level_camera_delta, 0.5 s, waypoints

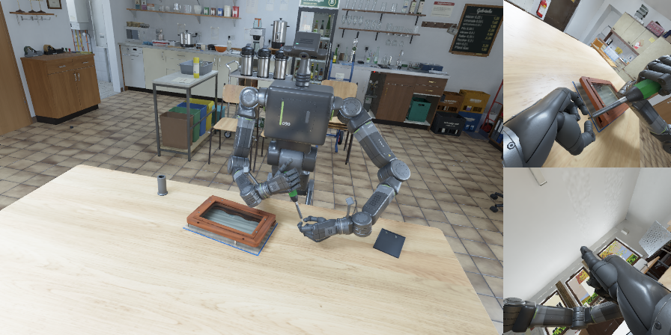R 223 513 1024, 83 -33 44, 23 -52 -82, 0, tips 65 95 79, 22 39 68, 5 35 64, -11 32 63, -27 34 68. L 244 703 949, -66 27 70, 70 -12 71, 4, tips 17 -34 107, 18 -61 108, 7 -43 72, -10 -42 64, -21 -38 58. Base. Camera 779, 3 45 89, 100 -7 0

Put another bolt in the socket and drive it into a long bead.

R496491503499500501500t499501500i500501497m500503495r499502496l500501497 L504498495500500500501t500501500i500500500m499500502r500502502l500499501 B500500500
